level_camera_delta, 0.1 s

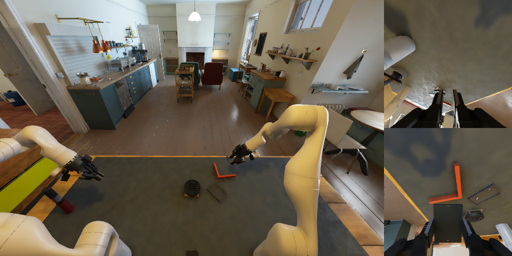R 281 694 605, -60 80 1, -9 -6 -99, 48. L -492 591 404, 55 84 -1, -40 27 87, 18. Camera 843, 0 58 82, 100 0 0

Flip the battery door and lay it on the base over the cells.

R452489480494506521490 L552504513486481485500
